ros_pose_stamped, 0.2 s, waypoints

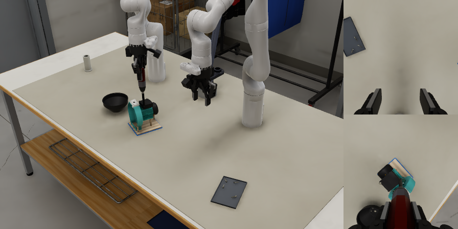R 432 0 291, 0 1 -100, 86 50 0, 30. L 400 319 281, 0 0 -100, 0 -100 0, 57. Camera 1416 1238 1095, -57 -61 -54, -71 70 -4
right_pose: {position: {x: 0.4323, y: -0.0003, z: 0.2907}, orientation: {x: -0.499, y: -0.867, z: -0.004, w: 0.003}}
right_gripper: {position: 0.0299}
left_pose: {position: {x: 0.3998, y: 0.3194, z: 0.2809}, orientation: {x: 1.000, y: -0.002, z: 0.000, w: 0.001}}
left_gripper: {position: 0.0565}

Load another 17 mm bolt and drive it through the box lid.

right_pose: {position: {x: 0.4323, y: -0.0003, z: 0.2857}, orientation: {x: -0.499, y: -0.867, z: -0.003, w: 0.002}}
right_gripper: {position: 0.0192}
left_pose: {position: {x: 0.4000, y: 0.3193, z: 0.2809}, orientation: {x: 1.000, y: -0.001, z: 0.001, w: 0.002}}
